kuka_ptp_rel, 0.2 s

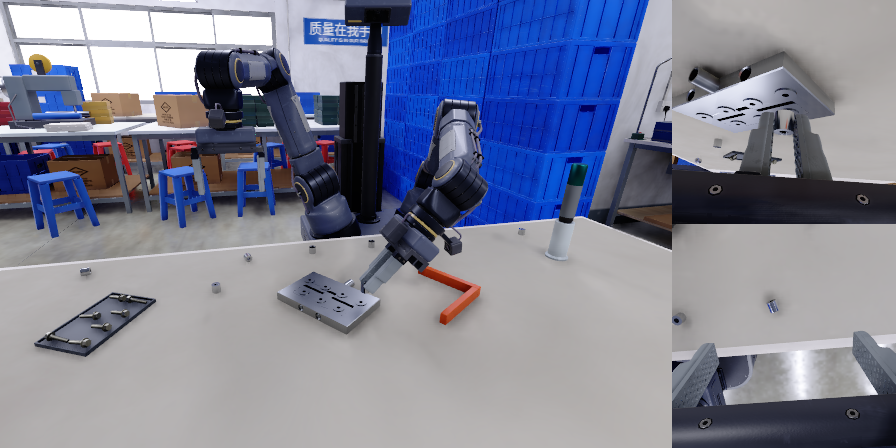R joints -21 -2 -41 87 -20 87 -20, 342 -431 179, 0 0 -100, 0 -100 0, 110. L joints -34 64 -15 51 38 60 101, 578 -200 58, 0 -67 -74, 100 0 0, 15. Torso joints 312. Base. Camera 1078 -380 369, -91 21 -36, 23 97 0

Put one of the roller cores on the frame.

L: PTP_REL {A1 0.01, A2 0.23, A3 0.04, A4 -0.14, A5 0.02, A6 -0.10, A7 -0.02}
L: GRIP(8.6)
